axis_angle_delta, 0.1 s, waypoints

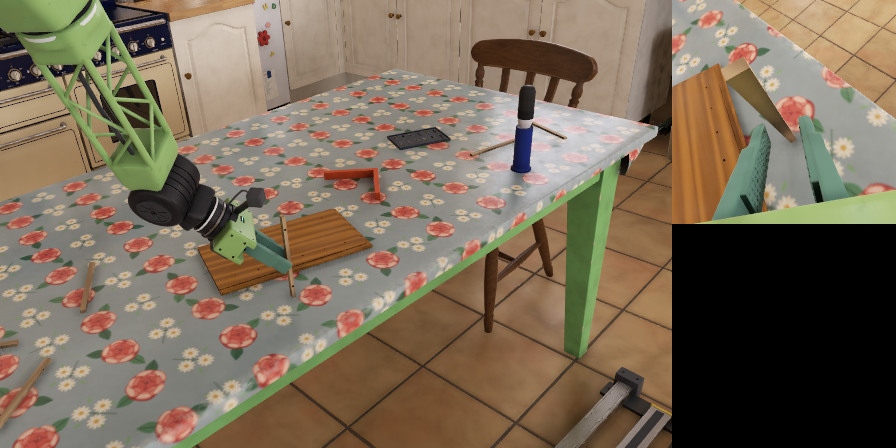R 924 23 72, 44 -54 -71, -78 -62 -1, 30. Base. Camera 224 -479 633, 75 43 -50, 46 -89 -7

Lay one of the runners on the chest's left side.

position: 0.0 0.0 0.1; rotation: -0.05 -0.02 -1.00 9.5
base: 0.0 0.0 0.0
